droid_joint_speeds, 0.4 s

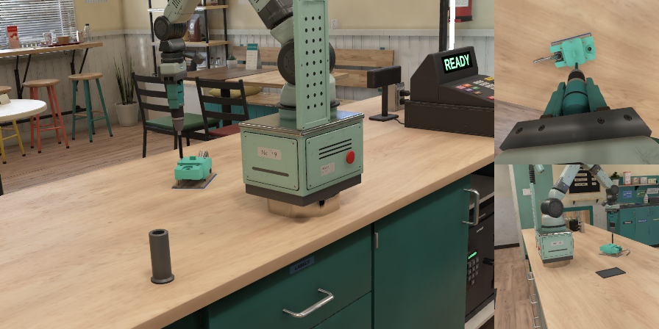R joints -13 29 -7 108 5 43 -26, 453 31 244, -1 0 -100, -50 87 0, 37. Camera -1038 1251 552, 68 -69 -26, -72 -69 -5

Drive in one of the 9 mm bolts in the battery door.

[-0.01, 0.00, 0.00, 0.01, 0.00, -0.01, 0.01, 0.72]
